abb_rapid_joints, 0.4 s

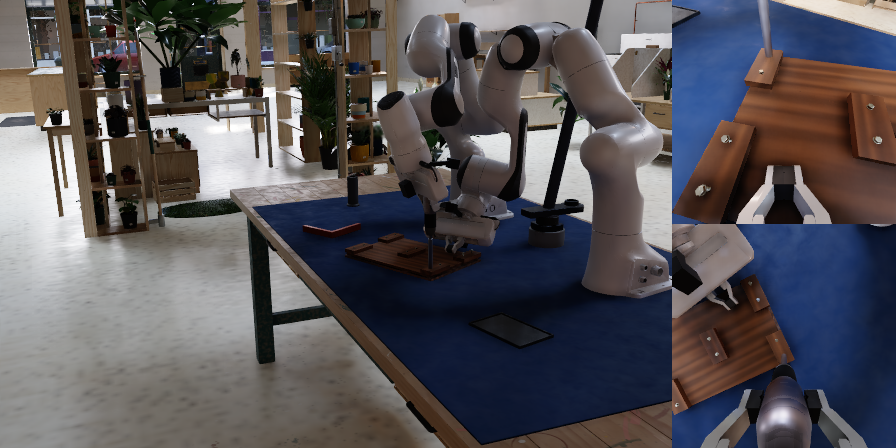R joints 36 30 15 97 9 69 -135, 435 133 195, -36 0 -93, -1 100 0, 34. L joints 66 31 5 132 -65 62 -17, 314 14 30, 65 49 -58, 60 -80 0, 0. Camera 1181 1678 610, -30 -92 -26, -95 32 -3
T_ROB_R: MoveAbsJ [35.9,29.9,14.6,97.0,9.3,68.6,-135.2], vmax, fine, tool0;
T_ROB_R: g_MoveTo 34.0;
T_ROB_L: MoveAbsJ [65.8,31.0,4.5,132.5,-65.0,62.5,-16.9], vmax, fine, tool0;
T_ROB_L: g_MoveTo 0.0;

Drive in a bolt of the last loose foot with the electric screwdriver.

T_ROB_R: MoveAbsJ [35.9,29.3,14.6,97.6,9.2,68.2,-135.0], vmax, fine, tool0;
T_ROB_R: g_MoveTo 0.0;
T_ROB_L: MoveAbsJ [65.8,31.5,4.5,132.4,-65.2,62.1,-16.7], vmax, fine, tool0;
T_ROB_L: g_MoveTo 0.2;
